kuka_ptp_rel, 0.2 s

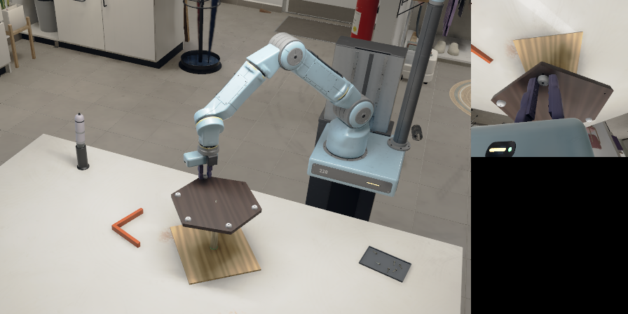R joints 43 45 4 87 -18 56 -99, 500 -376 217, 1 1 -100, -71 70 0, 18. Torso joints 587. Base. Camera 1855 178 1266, -79 -27 -56, -36 93 6

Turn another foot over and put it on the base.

PTP_REL {A1 0.04, A2 0.09, A3 0.00, A4 0.06, A5 0.05, A6 -0.19, A7 0.02}
GRIP(13.9)
